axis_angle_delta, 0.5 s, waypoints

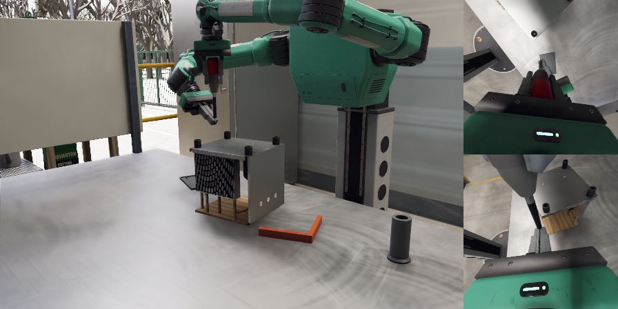R 513 -166 230, 0 81 -58, 100 0 0, 1. L 514 -153 356, 0 1 -100, 77 -63 0, 34. Camera 1343 864 438, -64 -73 -24, -75 67 -3

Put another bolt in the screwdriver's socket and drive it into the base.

right position: 0.0 0.0 0.0; rotation: -0.33 -0.22 -0.92 0.1; gripper: 0.0
left position: 0.0 0.0 0.1; rotation: -0.01 0.02 -1.00 6.1; gripper: 2.4
